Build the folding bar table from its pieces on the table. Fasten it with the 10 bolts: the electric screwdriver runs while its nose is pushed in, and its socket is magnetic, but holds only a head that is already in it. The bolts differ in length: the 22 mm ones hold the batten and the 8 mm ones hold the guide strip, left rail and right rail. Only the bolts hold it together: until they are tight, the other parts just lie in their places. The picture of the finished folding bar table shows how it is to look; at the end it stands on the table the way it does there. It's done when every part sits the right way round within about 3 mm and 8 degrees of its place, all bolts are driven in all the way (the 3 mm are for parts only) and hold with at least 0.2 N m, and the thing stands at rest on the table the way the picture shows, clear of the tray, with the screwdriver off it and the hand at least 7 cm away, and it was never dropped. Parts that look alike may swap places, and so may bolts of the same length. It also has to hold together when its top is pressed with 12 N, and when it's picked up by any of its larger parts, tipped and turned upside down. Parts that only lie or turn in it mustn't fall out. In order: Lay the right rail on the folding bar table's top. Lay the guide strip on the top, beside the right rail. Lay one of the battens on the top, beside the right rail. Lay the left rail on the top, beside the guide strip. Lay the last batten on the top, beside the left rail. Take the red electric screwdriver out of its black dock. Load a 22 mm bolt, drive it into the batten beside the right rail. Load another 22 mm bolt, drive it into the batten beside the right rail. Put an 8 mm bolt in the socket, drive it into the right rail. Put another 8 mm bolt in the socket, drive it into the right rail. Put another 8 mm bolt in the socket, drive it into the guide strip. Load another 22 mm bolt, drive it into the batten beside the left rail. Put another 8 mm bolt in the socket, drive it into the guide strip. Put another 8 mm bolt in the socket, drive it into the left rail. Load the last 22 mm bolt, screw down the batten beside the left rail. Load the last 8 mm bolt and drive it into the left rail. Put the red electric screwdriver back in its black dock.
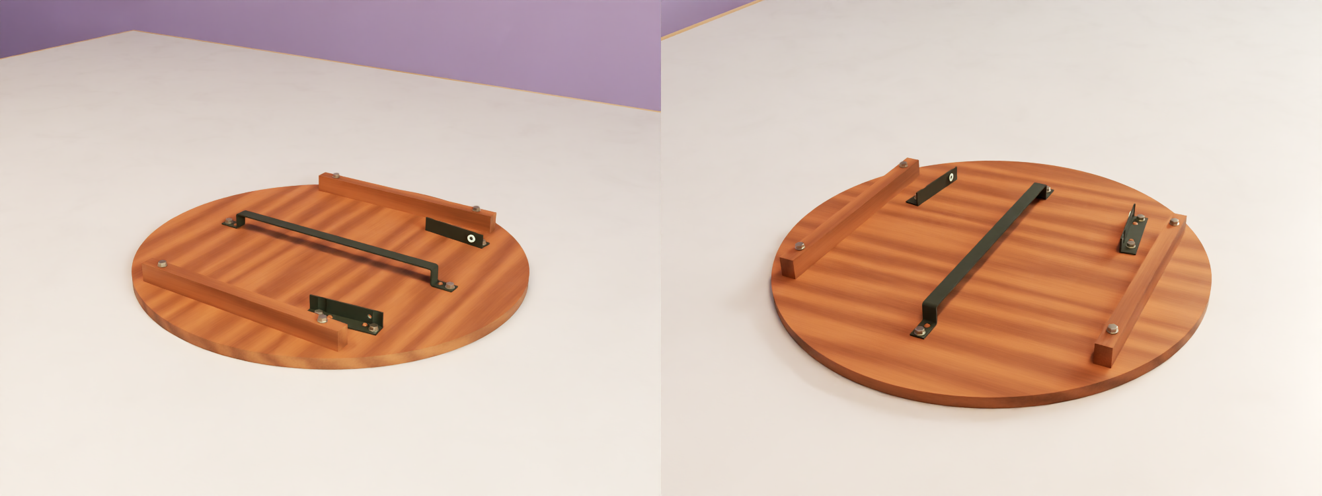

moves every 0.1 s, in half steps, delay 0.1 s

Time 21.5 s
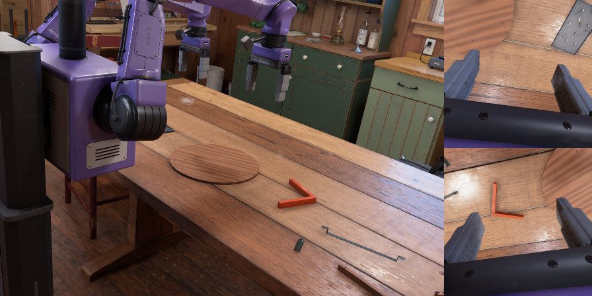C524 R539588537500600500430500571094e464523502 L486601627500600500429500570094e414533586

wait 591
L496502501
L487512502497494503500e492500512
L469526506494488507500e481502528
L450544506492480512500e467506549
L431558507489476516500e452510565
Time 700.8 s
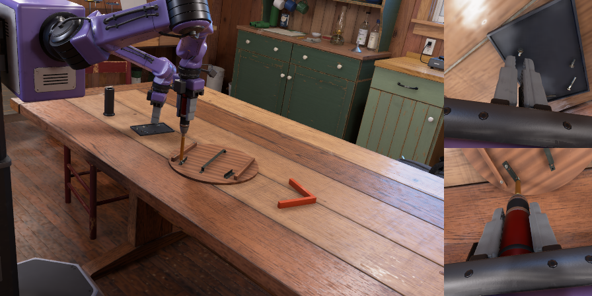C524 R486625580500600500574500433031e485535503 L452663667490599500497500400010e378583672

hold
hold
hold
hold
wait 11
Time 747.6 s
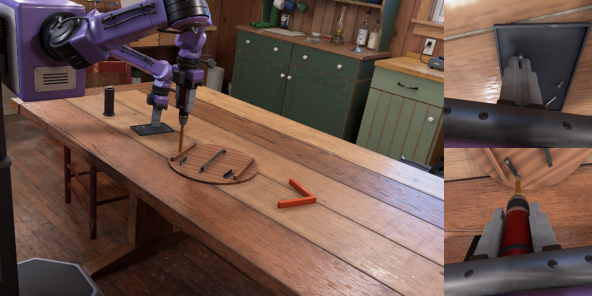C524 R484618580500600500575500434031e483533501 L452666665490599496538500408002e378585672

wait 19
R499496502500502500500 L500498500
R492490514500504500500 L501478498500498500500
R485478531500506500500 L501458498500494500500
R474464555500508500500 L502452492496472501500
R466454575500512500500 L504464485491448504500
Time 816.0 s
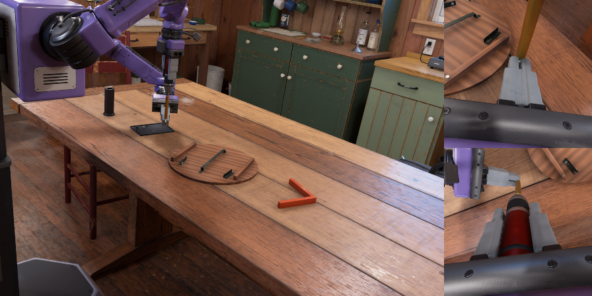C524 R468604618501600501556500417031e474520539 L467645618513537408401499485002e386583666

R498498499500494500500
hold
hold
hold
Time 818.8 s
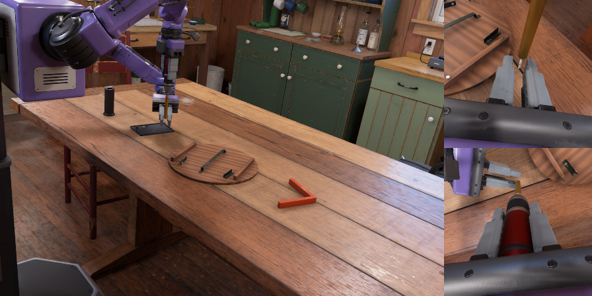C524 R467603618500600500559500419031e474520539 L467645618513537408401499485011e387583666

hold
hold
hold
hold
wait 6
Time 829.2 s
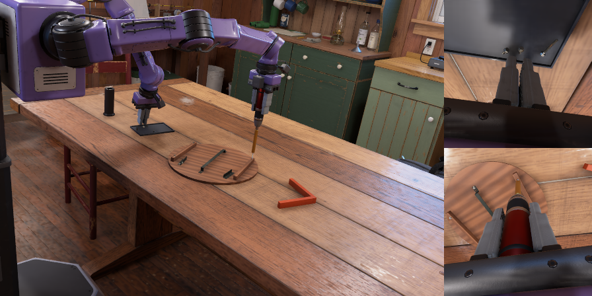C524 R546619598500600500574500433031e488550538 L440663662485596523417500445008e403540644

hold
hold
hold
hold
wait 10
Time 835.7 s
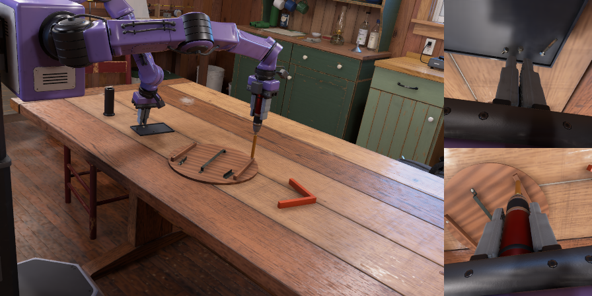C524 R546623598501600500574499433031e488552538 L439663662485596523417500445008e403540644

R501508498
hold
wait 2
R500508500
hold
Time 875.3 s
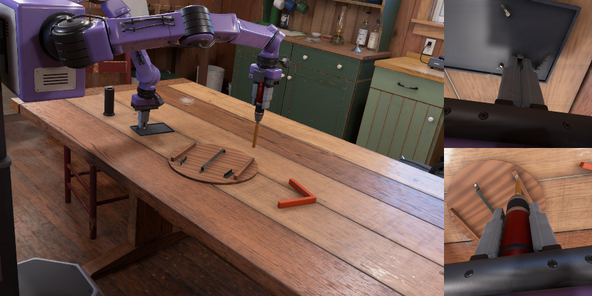C524 R546614598501600500574500433031e487548538 L441666659494599509417500444005e399542652

hold
hold
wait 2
L498500499501500498509
hold
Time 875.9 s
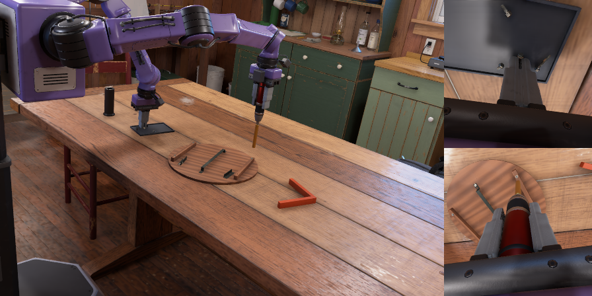C524 R546614598501600500574500433031e487548538 L441666659494599509417500444002e399542652

hold
hold
hold
hold
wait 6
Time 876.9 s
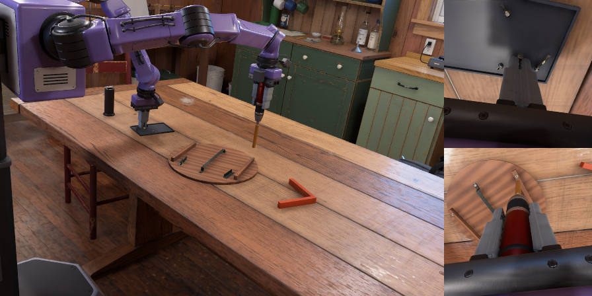C524 R546614598501600500574500433031e487548538 L441666659494599509417500444002e399541652

L500500500500500500505
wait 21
L500500500500500500505
hold
hold
hold
hold
hold
L498500499
hold
hold
R496496501 L500496500
R477490506 L501478498498502499500
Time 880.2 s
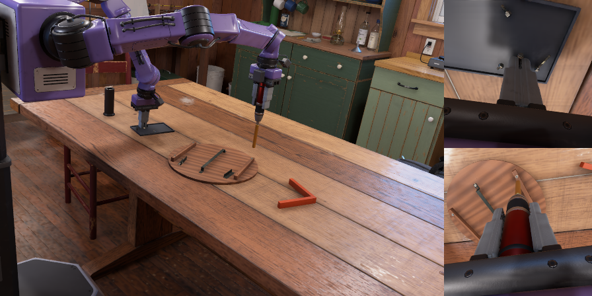C524 R546614598501600500574500433031e487548538 L441666659494599509417500444002e399541652

R455482510 L504458495494502498500
R425470520e498460464 L511452482480506496500
R403462526 L521458471466510494500
R389458530 L530470463453514490500
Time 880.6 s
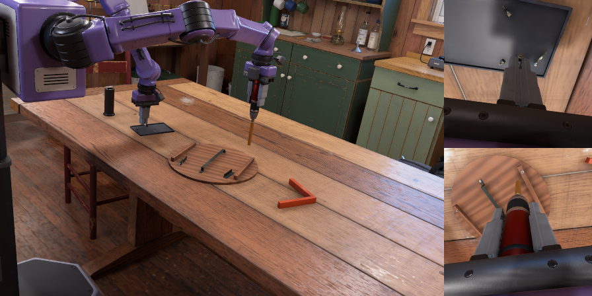C524 R538611600501600500574499433031e487542533 L442660657496600503416498446002e394538656

R382460532 L535478460449516489500
R379466529 L535482460448516487500
R378472527499502502500 L533484458446516484500
R378476527 L534484456447516482500e460582551
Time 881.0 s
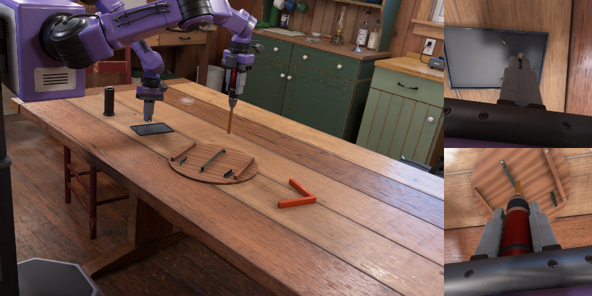C524 R518605606501600500574499433031e484533529 L448657650501597474411489456002e386548668

R376480531 L534484454447516482500
R376488533e482470511 L534484456447514481500
R374496532 L533486458447514481500
R375502530 L533486458450512479500
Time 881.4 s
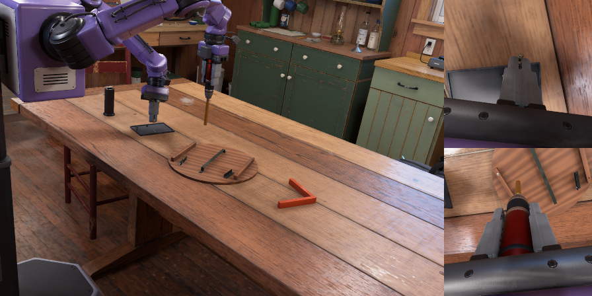C524 R497602611501600500574500432031e481527531 L454654642506583445406486469002e382562673

R375504530 L534488456450512479500
R384506527 L534488456450510477500
R398508522 L533492458448510477500
R422506517 L535492460448508477500
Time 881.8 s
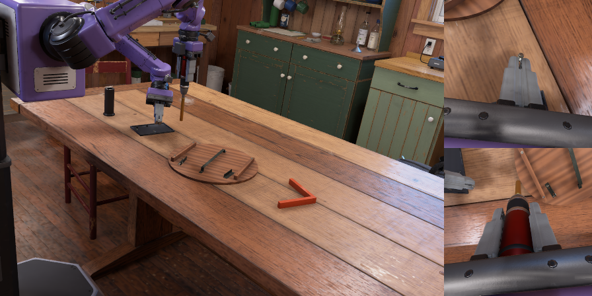C524 R477603616501600500574500432031e477523536 L460652635511563423403491479002e383576671

R444504513 L533492460452506478500
R467500507 L529486452464504481500
R485498502 L522480446475504486500
R494498498500502500500 L515478448486502492500
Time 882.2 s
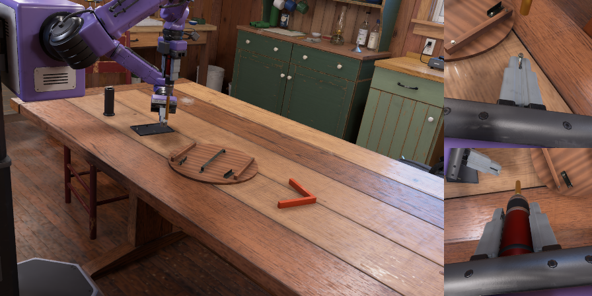C524 R467604618500600500574500432031e475521539 L465650628514539409401498484002e387587664

L511480455
L504488472
L502494486
hold
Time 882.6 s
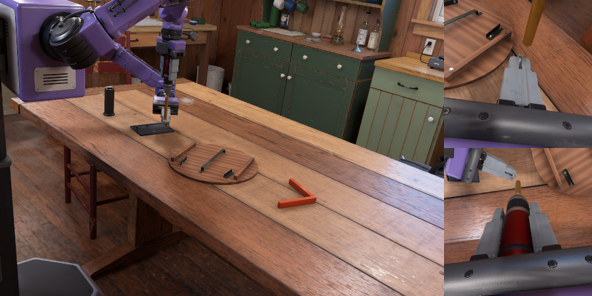C524 R467604618500600500573500432031e475521539 L467647621514535407401500485002e387586664

hold
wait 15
R500496500500502500500
R500496500500506500500
hold
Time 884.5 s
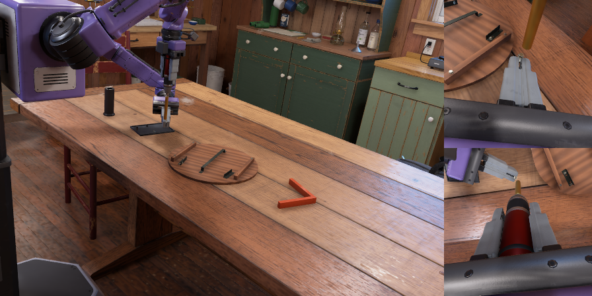C524 R467604618500600500573500431031e475521539 L467647620514535407401500485002e387586664

R500498500500504500500
hold
hold
hold
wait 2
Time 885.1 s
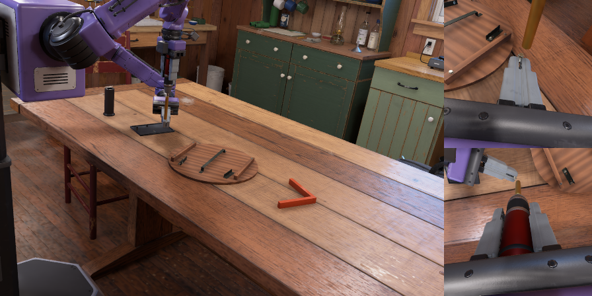C524 R467604618500600500571500430031e474521539 L467647620514535407401500485002e387586664

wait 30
L497498495e495506503
L495498488
L494496486
L496496486
L498494491
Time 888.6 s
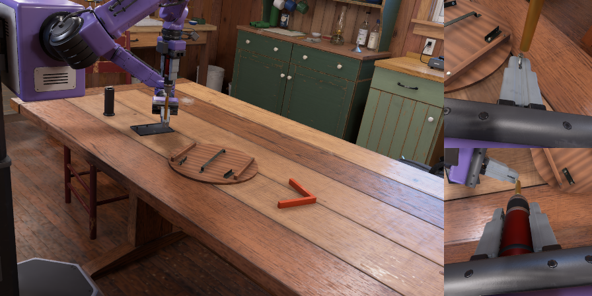C524 R467604618500600500571500430031e474521539 L467647619514535407401500485002e386586665

L499494496
L498494499
hold
L498496501
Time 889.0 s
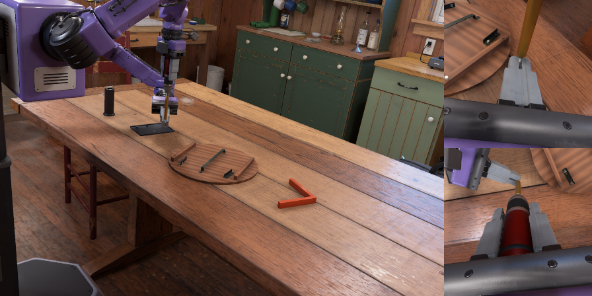C524 R467604618500600500571500430031e474521539 L466646618514535407401500485002e386586666

L498496499
L501496498
L501496498
R500498500501498498500
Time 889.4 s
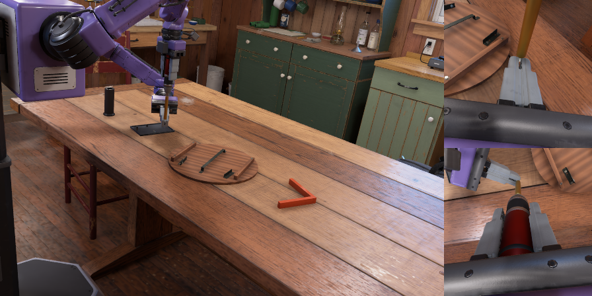C524 R467604618500600500571500430031e474521539 L466646618514535407401500485002e386585666

R500498500501494498500
R500498500500492500500
R500498500502490501500
hold
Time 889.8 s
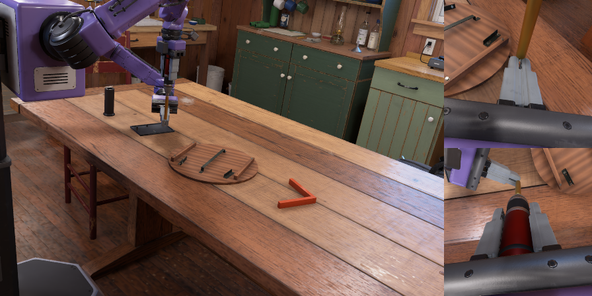C524 R467604618500600500573500432031e475521539 L466645618514535407401500485002e385585666

hold
hold
hold
hold
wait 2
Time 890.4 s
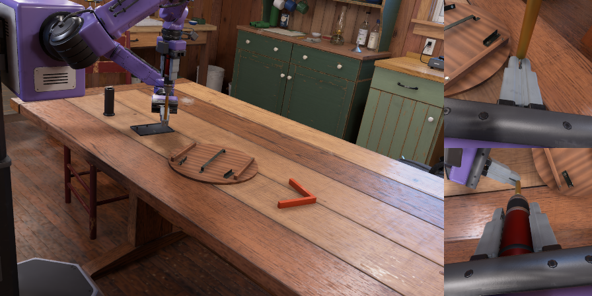C524 R467604618500600500575500434031e475521539 L466645618514535407401500485002e385585666

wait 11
L501500498500500500514
L501500498500500500508
hold
hold
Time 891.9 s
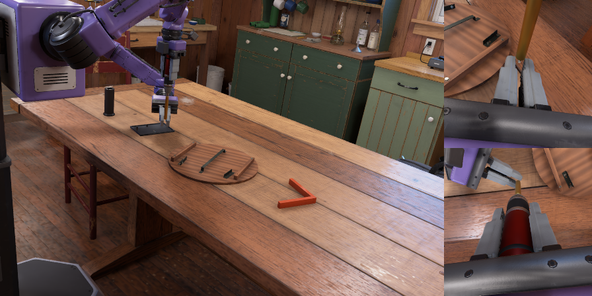C524 R467604618500600501575500434031e475521538 L467645618514535407401500485010e386585666

hold
hold
hold
hold
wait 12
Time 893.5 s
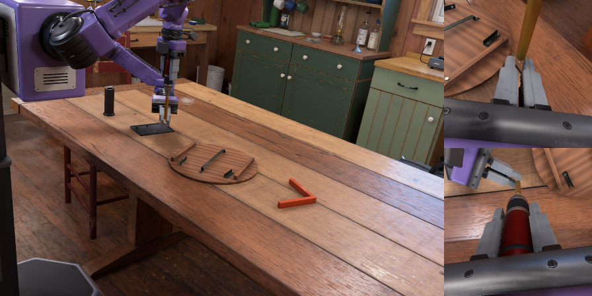C524 R467604618500600501575500434031e475521538 L467645618514535407401500485010e386585666

hold
hold
hold
hold
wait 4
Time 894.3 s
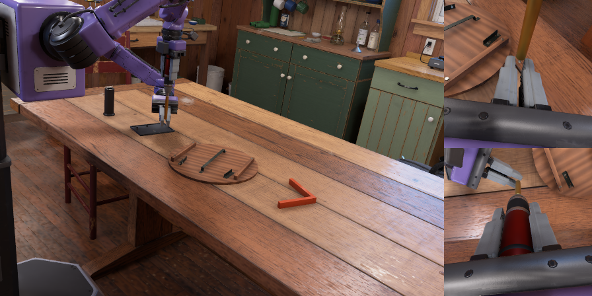C524 R467604618500600501575500434031e475521538 L467645618514535407401500485010e386585666

hold
hold
hold
hold
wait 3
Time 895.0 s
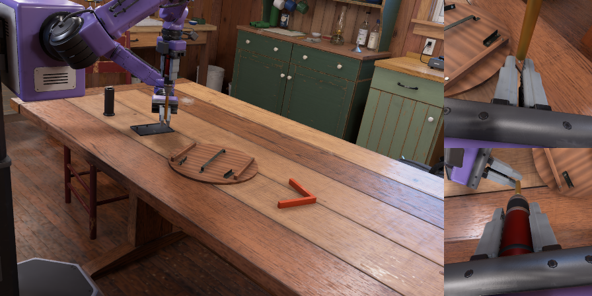C524 R467604618500600501575500434031e475521538 L467645618514535407401500485010e386585666

hold
hold
hold
hold
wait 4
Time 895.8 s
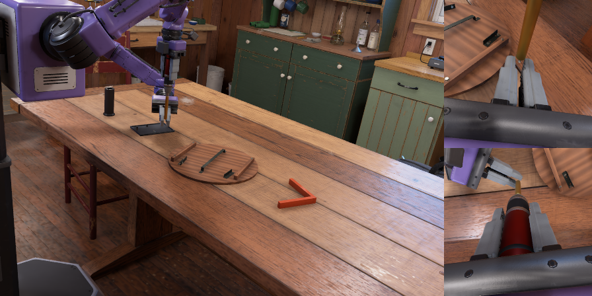C524 R467604618500600501575500434031e475521538 L467645618514535407401500485010e386585666

hold
hold
hold
hold
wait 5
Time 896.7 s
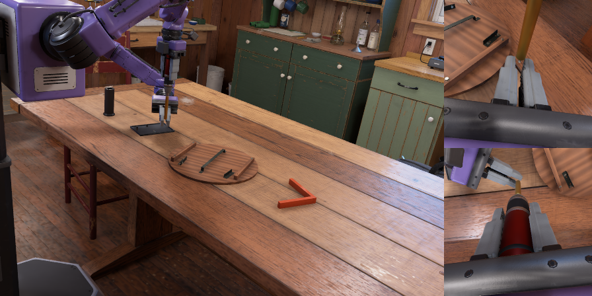C524 R467604618500600501575500434031e475521538 L467645618514535407401500485010e386585666

hold
hold
hold
hold
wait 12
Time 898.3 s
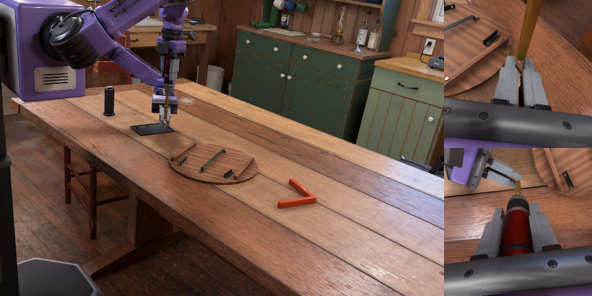C524 R467604618500600501575500434031e475521538 L467645618514535407401500485010e386585666

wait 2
L498500506
L495504524
L493508546504500501500
L486512563516500503500
R502498494 L478512569528500504503
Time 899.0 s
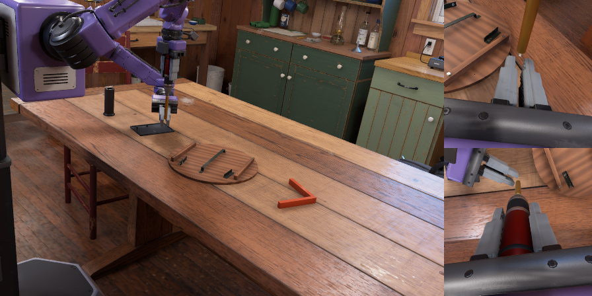C524 R467604618500600501575500434031e475521538 L466646623514536408401500485010e385585667

R515498477e511506478 L473510565541500508503
R529498456 L470506560550500508497
R549498431 L470502554554500509500
R563500412 L470502554554500509500
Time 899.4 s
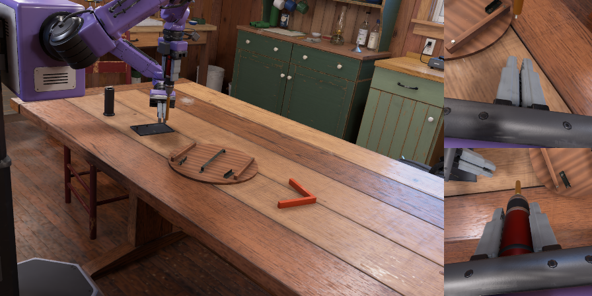C524 R470604614500600501575500434031e477522532 L461648634512557419401499485007e381574673

R570504402498500499500 L469504556554500509500e484422518
R573510398 L469506558554500507500
R573518398 L470508560554500507500
R573524400 L471508558554500507500
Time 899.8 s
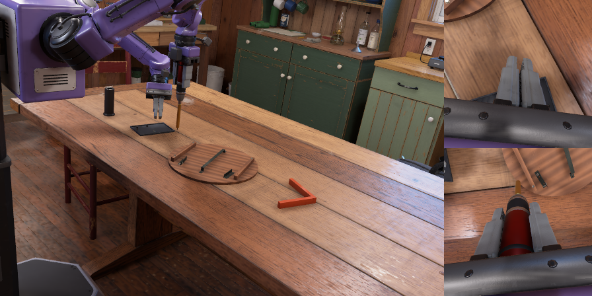C524 R483605597501600501575500434031e481525515 L456649643509580441401499484007e379560675

R573532400e515544406 L471510556555500510500
R572538402 L472512554555500510500e517430478
R569542406 L471514556555498510500
R563548412 L471516558554498507500
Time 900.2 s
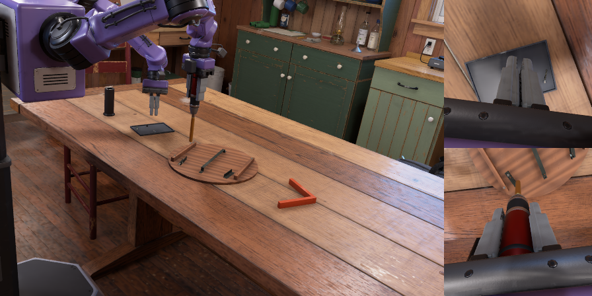C524 R495611581501600500575500434031e483533499 L451651653504595470401499484007e381548672

R547554432 L470516560554500507500
R530556453 L471520556552500509500
R514552475500502500500 L474534547542500506500
R503542488 L480548534530500505500
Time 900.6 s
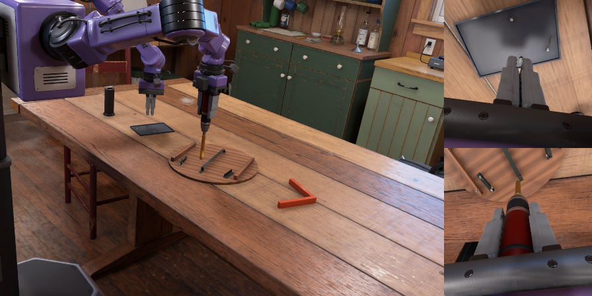C524 R503620569500600500575500434031e483539492 L446654663500600500401500483007e388540663

R499526498 L488554519516500503500e529524479
L493548508
L498530501
hold
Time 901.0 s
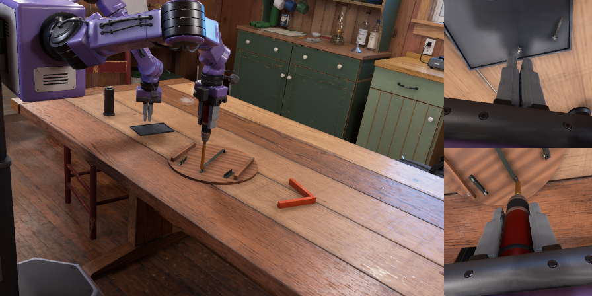C524 R503625569501600500574500433031e483541492 L444663666498600510402500483007e392544661

hold
hold
L500500500
hold
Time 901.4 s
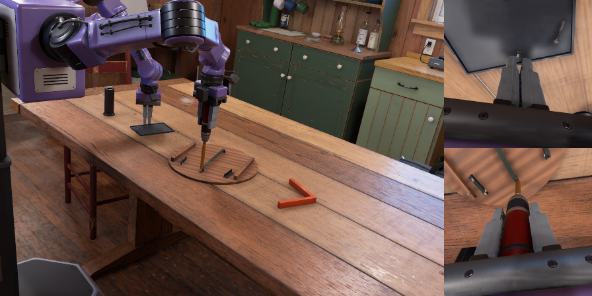C524 R503625569500600500574500433031e483541492 L444664666498599510402500483007e392544661

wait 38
R496500501
R496502501
R496504501
R498504501
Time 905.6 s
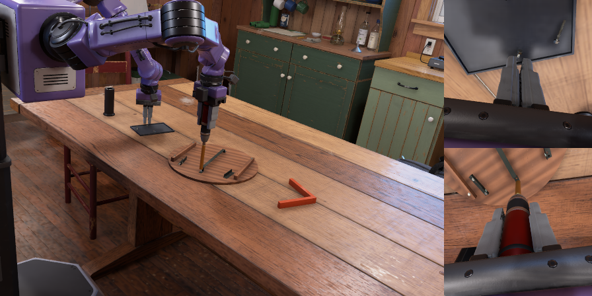C524 R503626569500600500574500433031e484541492 L444664666498599510402500483007e392544661

hold
R500502500
hold
hold
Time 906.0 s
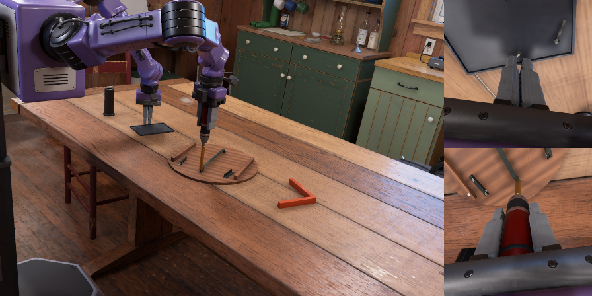C524 R503627569500600500574500433031e484541493 L444664666498599510402500483007e392544661

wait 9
R498498501
R498500501
R498502501
hold
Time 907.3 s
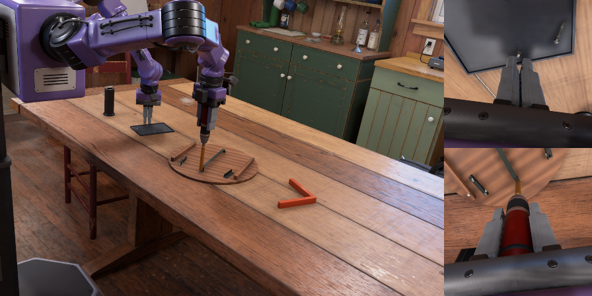C524 R503627569501600500574500433031e484541493 L444664666498599510402500483007e392544661

R499502502
R499502502
R498502501
hold
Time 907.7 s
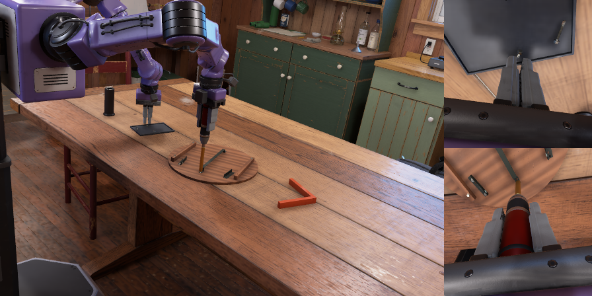C524 R503627569501600500574499433031e484541493 L444663666498599510402500483007e392544661

hold
R498502499
hold
hold
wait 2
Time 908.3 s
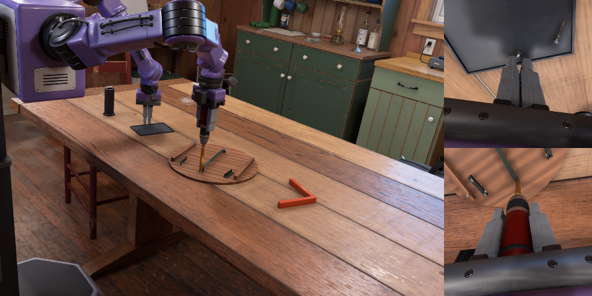C524 R502628569501600500574499433031e484541493 L444663666498599510402500483007e392544661

hold
R498504499
hold
hold
R500504500
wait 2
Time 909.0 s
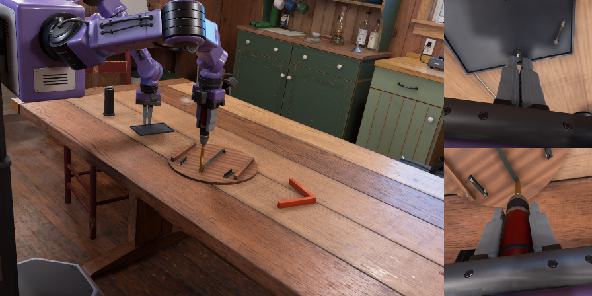C524 R502628569501600500574499433031e484541493 L444663666498599510402500483007e392544661

hold
hold
R498504501
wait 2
R500504500
hold
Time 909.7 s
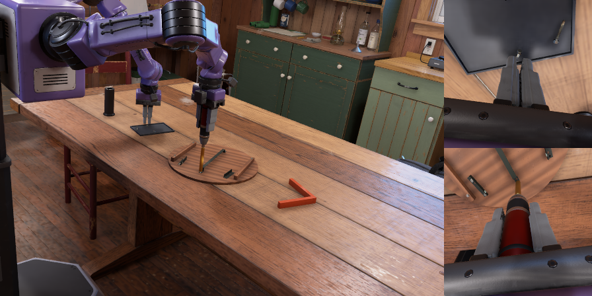C524 R502628569501600500574499433031e484541493 L444663666498599510402500483007e392544661

R500506500
hold
hold
hold
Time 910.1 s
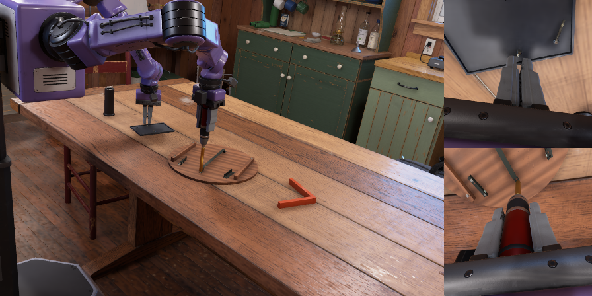C524 R502628569501600500574499433031e484541493 L444663666498599510402500483007e392544661

hold
hold
hold
hold
